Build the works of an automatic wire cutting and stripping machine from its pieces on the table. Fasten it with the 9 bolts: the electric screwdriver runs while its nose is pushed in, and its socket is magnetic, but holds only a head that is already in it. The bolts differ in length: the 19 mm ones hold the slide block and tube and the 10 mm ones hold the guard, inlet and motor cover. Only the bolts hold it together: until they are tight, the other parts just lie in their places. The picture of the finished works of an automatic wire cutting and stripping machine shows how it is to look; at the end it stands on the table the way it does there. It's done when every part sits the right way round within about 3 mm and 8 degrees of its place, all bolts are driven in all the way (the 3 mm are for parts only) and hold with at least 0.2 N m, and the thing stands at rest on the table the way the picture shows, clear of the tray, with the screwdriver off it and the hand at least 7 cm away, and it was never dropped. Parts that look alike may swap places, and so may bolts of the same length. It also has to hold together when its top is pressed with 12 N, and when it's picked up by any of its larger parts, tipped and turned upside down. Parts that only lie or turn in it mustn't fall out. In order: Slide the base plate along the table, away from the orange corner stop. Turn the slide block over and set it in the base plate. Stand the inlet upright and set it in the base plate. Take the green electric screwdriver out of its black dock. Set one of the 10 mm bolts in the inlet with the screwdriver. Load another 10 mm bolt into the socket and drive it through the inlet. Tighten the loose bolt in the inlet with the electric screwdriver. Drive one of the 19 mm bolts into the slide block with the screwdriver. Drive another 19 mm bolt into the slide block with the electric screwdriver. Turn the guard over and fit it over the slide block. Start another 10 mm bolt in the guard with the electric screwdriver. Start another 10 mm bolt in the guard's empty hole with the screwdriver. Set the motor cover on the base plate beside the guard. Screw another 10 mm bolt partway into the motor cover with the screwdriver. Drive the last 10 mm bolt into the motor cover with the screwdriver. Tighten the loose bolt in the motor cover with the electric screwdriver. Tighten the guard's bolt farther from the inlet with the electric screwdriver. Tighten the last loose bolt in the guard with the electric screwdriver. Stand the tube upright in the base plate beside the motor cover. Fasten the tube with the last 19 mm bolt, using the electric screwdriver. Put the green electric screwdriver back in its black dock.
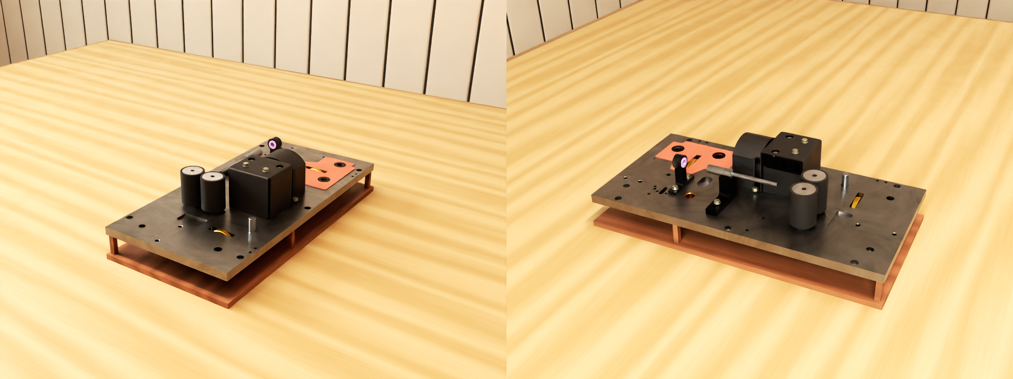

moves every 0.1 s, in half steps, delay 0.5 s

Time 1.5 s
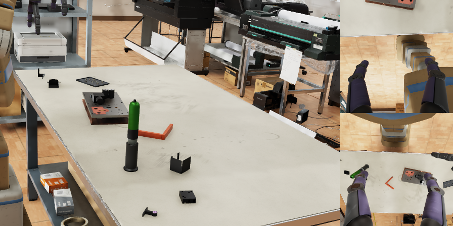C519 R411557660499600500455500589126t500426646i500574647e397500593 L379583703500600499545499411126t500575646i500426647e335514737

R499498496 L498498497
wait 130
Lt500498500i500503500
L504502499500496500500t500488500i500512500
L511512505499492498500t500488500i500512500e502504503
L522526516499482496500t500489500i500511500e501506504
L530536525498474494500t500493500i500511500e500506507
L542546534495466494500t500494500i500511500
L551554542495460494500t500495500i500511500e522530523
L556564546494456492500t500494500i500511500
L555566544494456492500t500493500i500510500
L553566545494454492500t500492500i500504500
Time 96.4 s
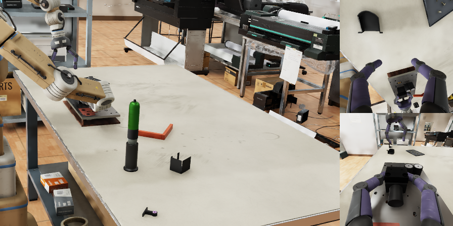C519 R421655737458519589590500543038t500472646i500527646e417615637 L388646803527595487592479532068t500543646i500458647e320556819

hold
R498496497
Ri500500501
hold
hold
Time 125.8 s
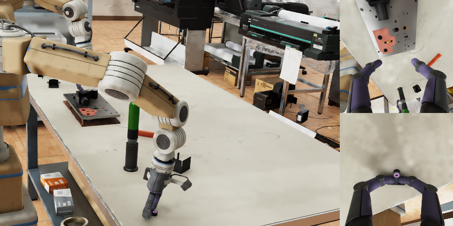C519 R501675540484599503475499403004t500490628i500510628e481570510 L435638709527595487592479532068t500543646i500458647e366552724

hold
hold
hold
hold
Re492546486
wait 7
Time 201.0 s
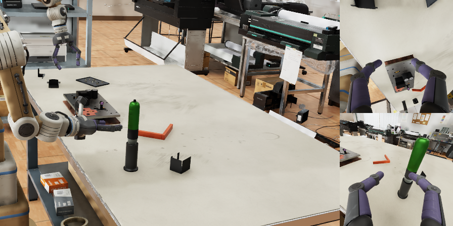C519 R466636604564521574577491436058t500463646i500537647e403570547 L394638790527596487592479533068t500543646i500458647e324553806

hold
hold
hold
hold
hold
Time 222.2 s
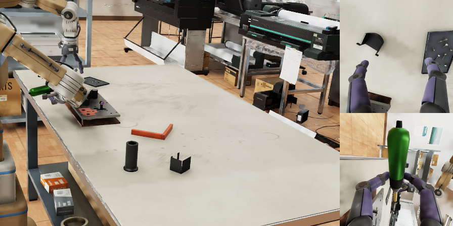C519 R384651734437515576487401508027t500478645i500522646e424611629 L389657823500600500564500577126t500575646i500426647e342564802

B488563445
B487563445
B488562446
B488558450
B489552455
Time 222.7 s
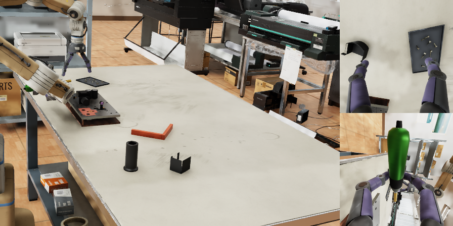C519 R377651746450515585489401511027t500478645i500522646e402611635 L396657834500600500575500566126t500575646i500426647e347564819

B491543462
B493536469
B494527477
B496516486
L496496498502500499500
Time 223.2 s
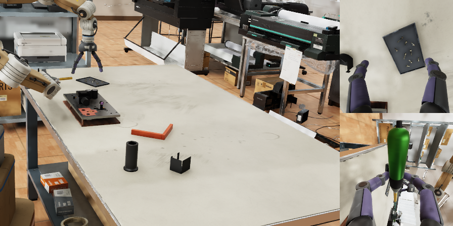C519 R372651763467515593491401513027t500478645i500522646e375611649 L407657845500600500586500551126t500575646i500426647e356564839

L496494495
hold
hold
hold
hold
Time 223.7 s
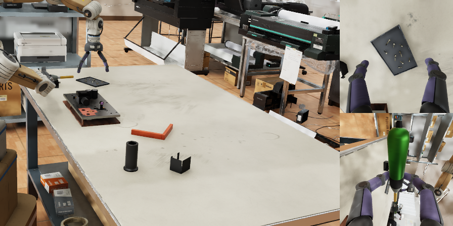C519 R371651770475515596492401513027t500478645i500522646e362611658 L413657849500600500590500544126t500575646i500426647e362564849

hold
hold
hold
hold
hold
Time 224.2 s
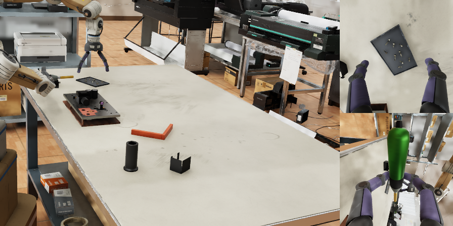C519 R371651770475515596492401513027t500478645i500522646e362611658 L413657849501600500590499544126t500575646i500426647e362564850

hold
hold
hold
hold
hold
hold
hold
Ri500461479
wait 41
L496494498500498500500t500491501i500508500
L496488495500490500500t500487501i500512500
L498482494500478500500t500488500i500511499
L500474493500462500500t500491499i500510499
L503470490500448500500t500494500i500511500
L507468485500434500500t500495500i500512500
L509474481500426500500t500495500i500512500
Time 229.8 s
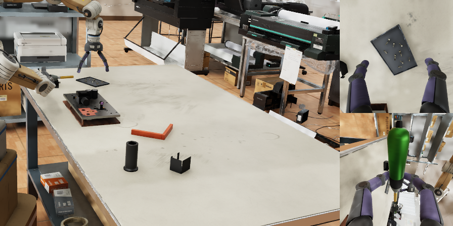C519 R371651770475515596492401513027t500478645i500522646e362611658 L413657849500600500590500544126t500573646i500428647e362564850

L509484479500422500500t500494500i500512497
L510498476500422500500t500493500i500512492e517506473
Re501500504 L510510476500422500500t500492500i500513486
L509518479500424500500t500492499i500512487
L509530479499424498500t500492495i500511491
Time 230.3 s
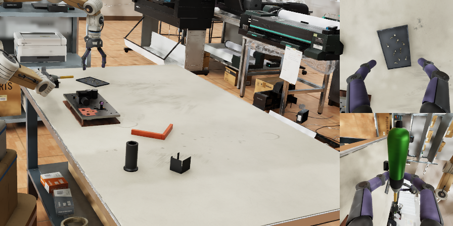C519 R371651770475515596492401513027t500478645i500522646e362611658 L414652847500600500568499574094t500558646i500447647e363563849

L506544481500426500500t500492492i500510497
L504544485500434500500t500491489i500510499
L501538487500446500500t500488488i500512500
L499526491499460498500t500490492i500505500
L496514495499476498500t500492496i500505500
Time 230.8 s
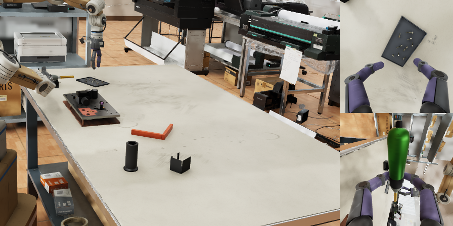C519 R371651770475515596492401513027t500479645i500522646e362611658 L417652842500600501504499600063t500547646i500467634e366565843

L495506496500488500500t500494499i500504500
Lt500495500
Lt500491500
Lt500494500
Lt500495500
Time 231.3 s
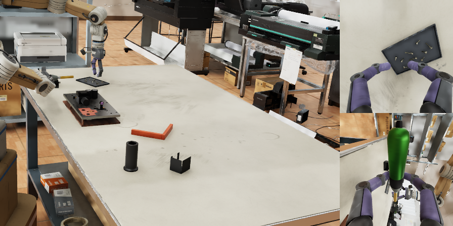C519 R371651770475515596492401513027t500478645i500522646e362611658 L419663839499600500452500588032t500531631i500482631e369574837

Lt500496500
Lt500496500
Lt500499498i500504498
Lt500497497i500507496
Lt500499500i500499500
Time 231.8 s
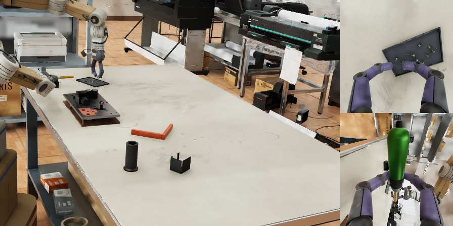C519 R371651770475515596492401513027t500478645i500522646e362611658 L419664839499600500447500585018t500520631i500485631e369576836

Li500497501
hold
hold
hold
hold
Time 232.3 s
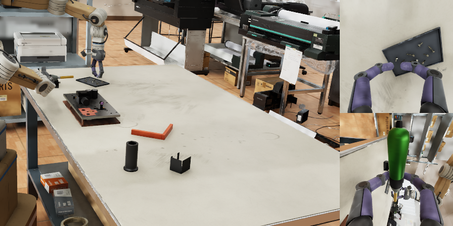C519 R371651770475515596492401513027t500478645i500522646e362611658 L419664839499600500448500585011t500516629i500488629e369576836

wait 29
L496498498500498497500
L496504498500494497500
L496512498500490500500
L497522500500486500500
L497526500500486500500
L497522500502490499500
